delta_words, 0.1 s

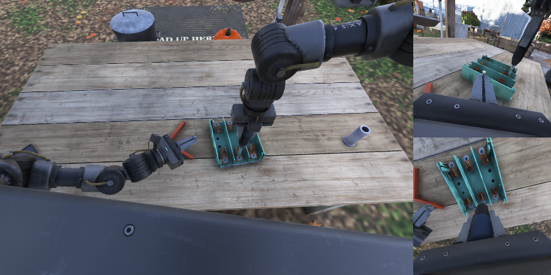R 126 511 309, 0 100 0, 100 0 3, 33. L -48 593 330, 80 17 57, 58 0 -82, 3. Base. Head 7 60. Camera 694, 0 87 50, 100 0 0

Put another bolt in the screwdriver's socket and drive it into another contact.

R down 3 tipaway 0 close 33 L right 10 down 2 away 5 tipaway 0 close 2 B500500500
